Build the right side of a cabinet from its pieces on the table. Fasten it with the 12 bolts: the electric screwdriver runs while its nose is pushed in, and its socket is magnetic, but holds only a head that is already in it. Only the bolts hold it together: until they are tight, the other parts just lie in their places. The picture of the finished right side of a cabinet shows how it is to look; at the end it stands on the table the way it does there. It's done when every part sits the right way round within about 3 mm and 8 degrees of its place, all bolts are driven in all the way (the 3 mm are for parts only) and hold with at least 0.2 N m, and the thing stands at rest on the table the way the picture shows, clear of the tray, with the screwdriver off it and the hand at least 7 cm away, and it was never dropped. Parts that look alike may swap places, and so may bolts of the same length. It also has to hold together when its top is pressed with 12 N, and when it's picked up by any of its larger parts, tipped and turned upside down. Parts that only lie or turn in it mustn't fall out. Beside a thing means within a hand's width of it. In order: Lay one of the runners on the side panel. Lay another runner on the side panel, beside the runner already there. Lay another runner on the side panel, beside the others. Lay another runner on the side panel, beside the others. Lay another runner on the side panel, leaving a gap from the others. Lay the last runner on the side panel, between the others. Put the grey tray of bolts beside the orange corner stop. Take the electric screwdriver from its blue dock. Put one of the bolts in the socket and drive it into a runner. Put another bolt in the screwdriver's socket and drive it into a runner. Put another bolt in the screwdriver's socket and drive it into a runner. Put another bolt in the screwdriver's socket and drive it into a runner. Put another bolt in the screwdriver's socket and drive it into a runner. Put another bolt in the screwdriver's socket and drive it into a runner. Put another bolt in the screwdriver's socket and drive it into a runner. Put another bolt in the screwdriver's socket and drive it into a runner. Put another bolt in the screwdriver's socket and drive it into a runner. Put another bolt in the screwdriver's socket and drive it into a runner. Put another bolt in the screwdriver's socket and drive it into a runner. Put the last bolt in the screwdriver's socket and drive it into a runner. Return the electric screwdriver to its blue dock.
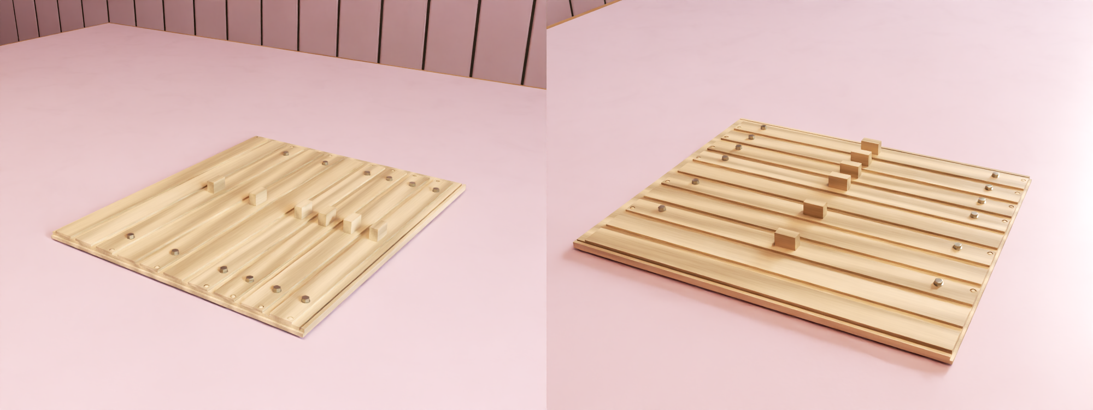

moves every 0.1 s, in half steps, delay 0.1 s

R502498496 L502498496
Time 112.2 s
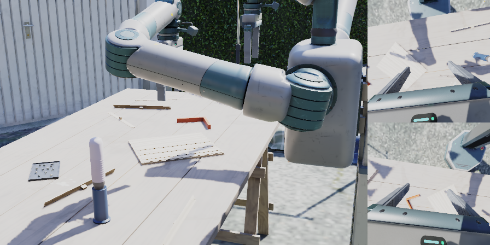C517 R565576699500600500465500406128e648502682 L488588610500600500465500406128e465542531

hold
hold
hold
hold
hold
hold
hold
hold
hold
hold
hold
hold
L501498498
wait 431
B500498502
B499490510
B497476525
B496462540
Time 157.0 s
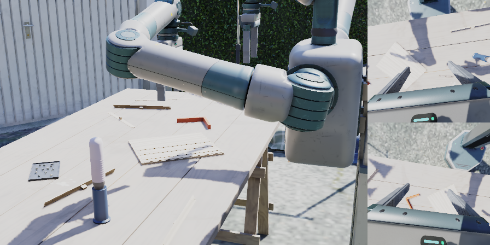C517 R563575700500600500466500406128e648502684 L487587609500600500466500406128e465542531

B495451550
B495445555
B495445556
B496451552
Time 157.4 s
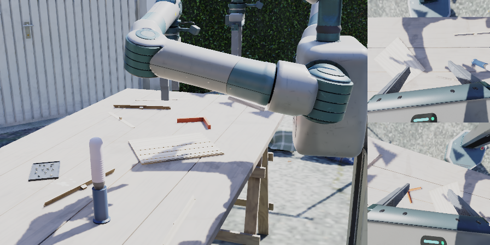C517 R550576712500600500480500402128e637502706 L488587612500600500480500402128e476542530

B497461541
B498474527
B499489512
hold
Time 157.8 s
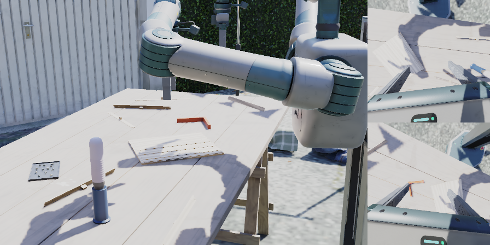C517 R538576719500600499491499400128e624501724 L487588613500600500491500400128e486542530

R503494495
hold
hold
hold
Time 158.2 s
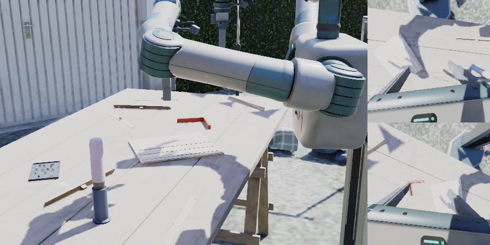C517 R538575718500600500491500400128e623502724 L487587612500600500491500400128e486542530

hold
hold
hold
hold
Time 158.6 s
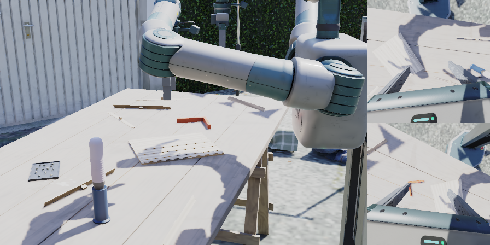C517 R538576719500600500491500400128e623502725 L487588613500600500491500400128e486542530

hold
hold
hold
hold
hold
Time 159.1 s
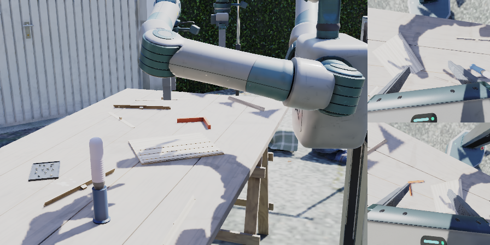C517 R538576719500600500491500400128e623502724 L487588613500600500491500400128e486542530

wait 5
L503502490500500500460e499496493
L503510477500502500460e501486476
L504524455500504500460e504472446
L506538429500506500462e503476421
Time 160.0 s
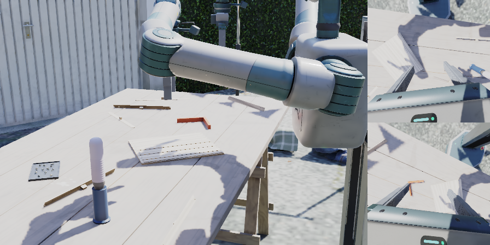C517 R538576719500600500491500400128e623501725 L487588612500600499491500400088e486541529

L505548409502506501500
L507556396500506500500
L506562389500508500500
L502566387501508498500
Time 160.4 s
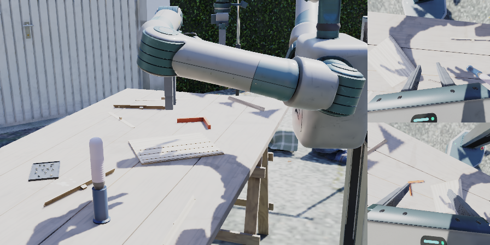C517 R538576719500600500491500400128e623502724 L488596598500600500487500401050e486540514

L501564385501508498500e510546386
L503562386500508500500
L503560386498508499500
L507564387498508499500
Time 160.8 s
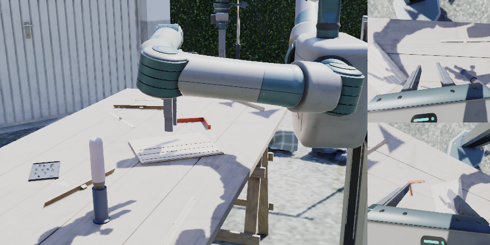C517 R538576719500600500491500400128e623501725 L488607579500600501482501402050e488548494

L505564386498508499500
L506562385500508500500
L507560383500508500500
L509560384500508500500e559538391
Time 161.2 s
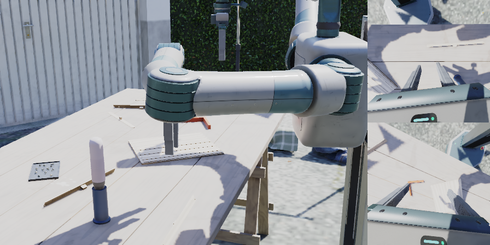C517 R538576719500600499491499400128e623501725 L489618561500600500478500403050e494556476

Re496504498 L510562385500508500500
L510562386500508500500
L508558390500508500500e572546404
Re495498502 L506560394498508499500
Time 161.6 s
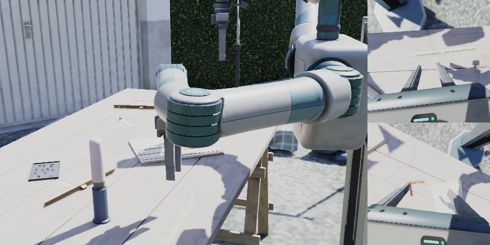C517 R538575719500600500491500400128e623502724 L491628541500600501473501404050e505562457

L505556409e564542429
L502544432499504502500
L505536458499502502500
L502522479
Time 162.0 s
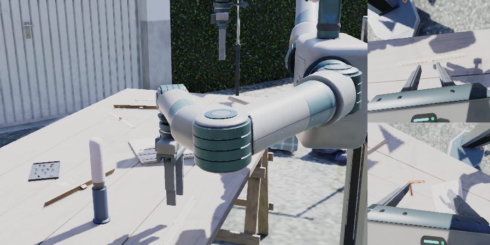C517 R538575719500600500491500400128e623502725 L491638525500600500469501405050e516569444

L502512492
L501506498
hold
hold
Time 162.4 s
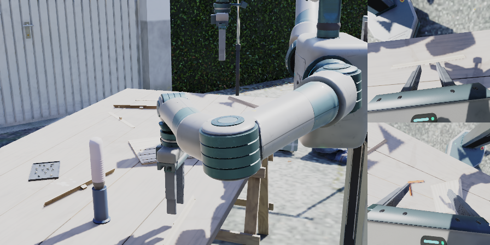C517 R538576719500600500491500400128e623502725 L492642523500600500469500405050e518571442

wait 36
L501500498
L497506501
L491512504
L484524510
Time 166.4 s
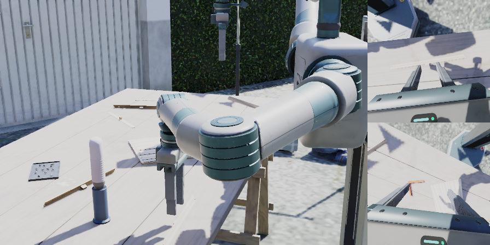C517 R538576719500600500491500400128e623502725 L491642523500600500469500405050e518571442

L479534514500498500500
L481540515
L485540513
L495532506
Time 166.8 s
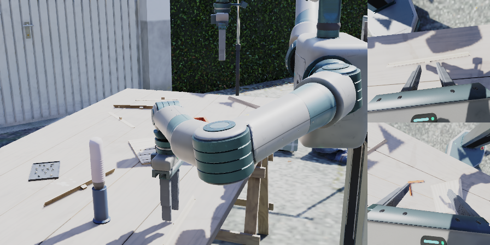C517 R538576719500600500491500400128e623502725 L488648525500600500470500405050e516574445

L507524499
L515514496
L521506493
L524502492
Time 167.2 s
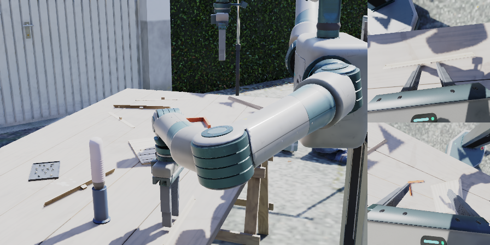C517 R538576719500600500491500400128e623502725 L488652525500600500470500405050e515577445

L527498491
L527498491
L526498493
L524498492
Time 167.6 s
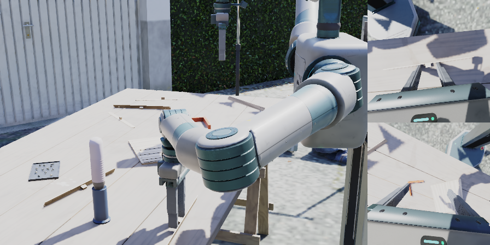C517 R538576719500600500491500400128e623502725 L493652524500600500470500405050e517577443

L524498492
L520500492
L516500495
hold
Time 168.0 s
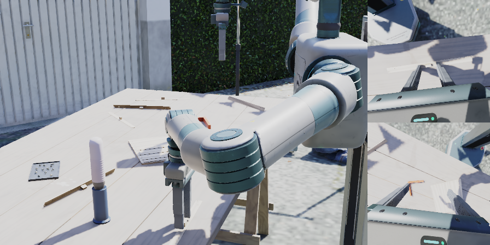C517 R538576719500600500491500400128e623502725 L496652523500600500470500405050e519577442

hold
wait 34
L503498499500500500480
L503500499
L503504499
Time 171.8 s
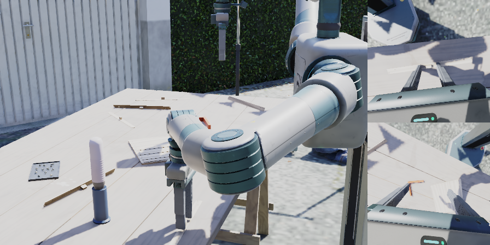C517 R538576719500600500491500400128e623502725 L497652523500600500470500405050e520577441

L504506497
L502508496
hold
hold
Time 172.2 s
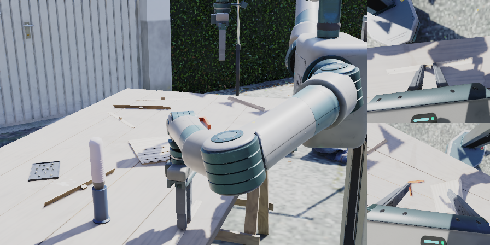C517 R538576719500600500491500400128e623502725 L497653523500600500470500405030e520578441

hold
L503500499500498500470
hold
hold
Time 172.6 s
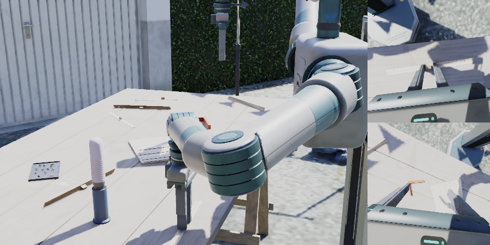C517 R538576719500600500491500400128e623502725 L497654523500600500470500405018e520578441

hold
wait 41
L500494500
L500486500
L500474500
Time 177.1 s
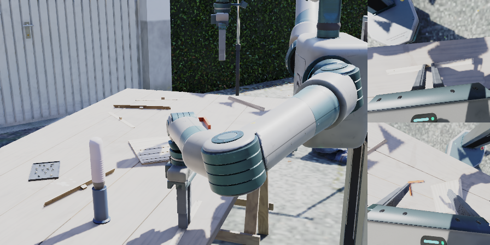C517 R538576719500600500491500400128e623502725 L497653523500600500470500404017e520578441

L500462500
L499448497
L499438497e496464498
L501440498
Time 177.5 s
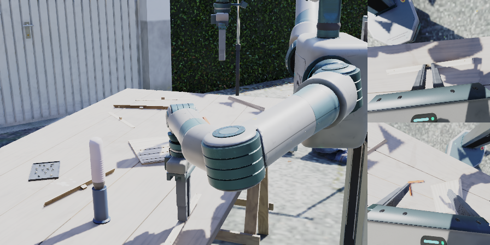C517 R538576719500600500491500400128e623502725 L497647523500600500470500404017e520575441

L503450499
L503468499
hold
L503494499
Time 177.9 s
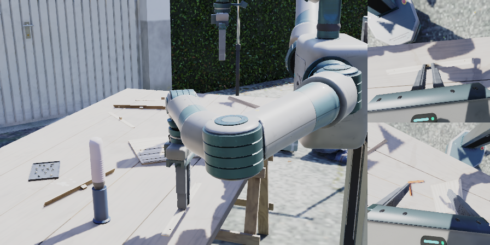C517 R538576719500600500491500400128e623502725 L497639523500600500470500404017e519570441

hold
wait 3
B500500499
B500498492
B500495480
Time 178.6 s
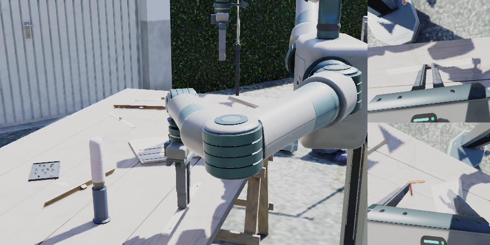C517 R539576719500600500490500400128e623502725 L497639523500600500470500405017e519570441

B500490464
B499487450
B499484439
B499482431
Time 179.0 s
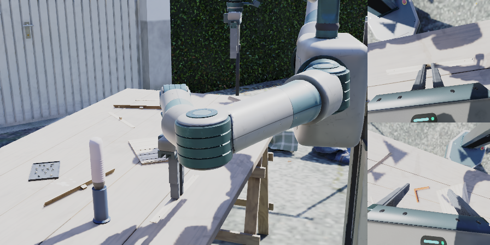C517 R555576730500600500479500402128e637502726 L492639540500600500460500408017e508570453

B499480425
B498480422
B498480424
B499482429
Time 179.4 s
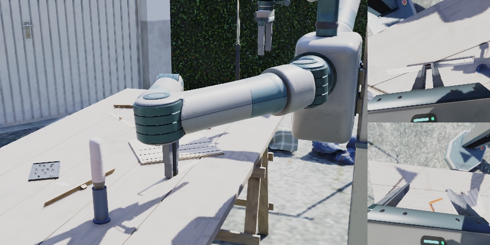C517 R591576748500600500459500409128e669502726 L488639575500600500441500419017e485570486

B499484438
B499487449
B500490462
B500494477
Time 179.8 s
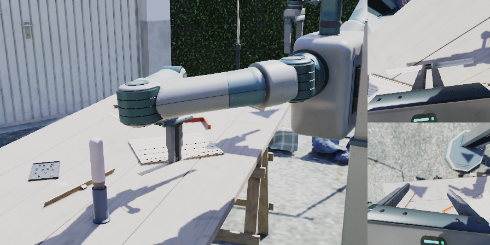C517 R621576755499600500444499417128e696502720 L491639603500600500428500430017e472570517

hold
hold
hold
hold
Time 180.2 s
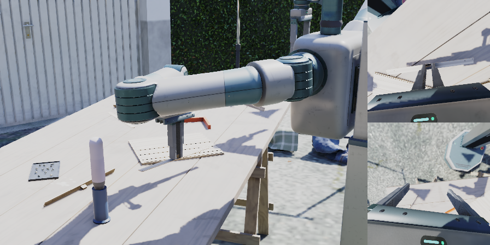C517 R625576756500600500442500419128e702502718 L491639607500600500427500432017e470570524

hold
hold
hold
hold
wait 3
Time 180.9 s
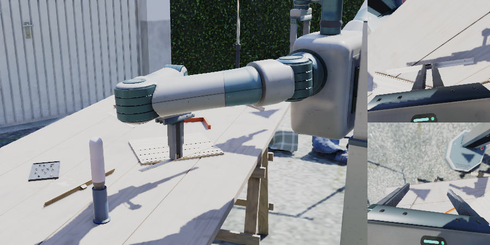C517 R625576756500600500442500418128e702502718 L491639607500600500427500432017e470570524

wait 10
L500500509500490500500
L499500524500478500500
L496500554500456500500
L492498579500434500500
L490498602500414500500
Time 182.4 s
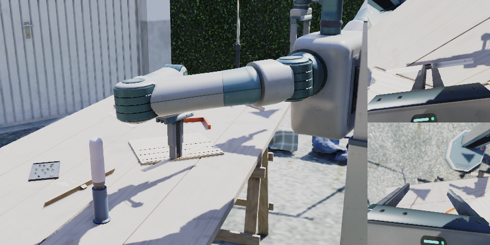C517 R625576756500600500442500418128e702502718 L491639610500600500435500424017e469570528

L490500614500402500500
L491502621502398501500e486506623
L493502622501396503500
L491500623501396503500
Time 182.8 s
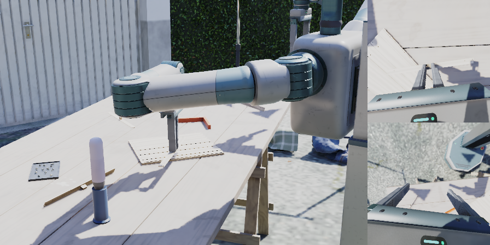C517 R625576756500600500442500418128e701502718 L489639629501600499482499402017e465572548

L491502623502394501500
L490502624502394501500
L490504624504394502500
L489502626503396504500
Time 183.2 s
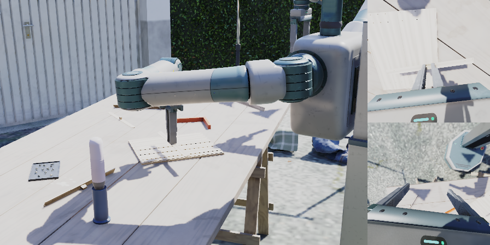C517 R625576756500600500442500418128e702502718 L487640650501600499543498410017e465573568

L491500627503396504500
L491498627501394503500
L489500626502394501500
L486502623502396501500
